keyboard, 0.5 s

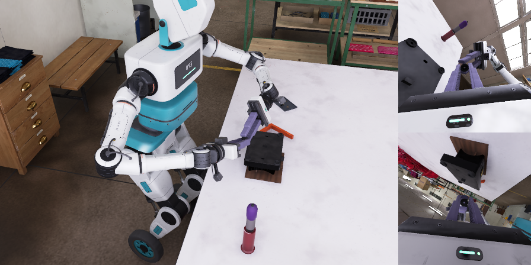R 165 939 1170, 62 31 72, -78 34 53, 24. L 176 931 1190, -45 26 -85, -42 -91 -5, 24. Base. Camera 1883, 0 61 79, 100 0 0

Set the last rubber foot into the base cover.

R> a2 f1 s3 z10 L> d2 r1 w4 x4
